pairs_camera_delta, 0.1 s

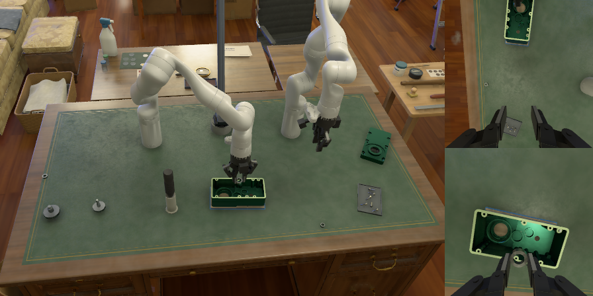R 66 113 1590, -1 70 71, 97 -16 16, 27. L 352 -21 1517, -5 71 71, -13 -71 70, 39. Camera 1349, 2 -70 -71

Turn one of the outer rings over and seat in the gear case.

R: position x=-5 y=+21 z=+24 rotation rx=-0.4 ry=-0.5 rz=+0.5 grip=-5 | L: position x=+2 y=+2 z=+3 rotation rx=+0.0 ry=+0.8 rz=-0.7
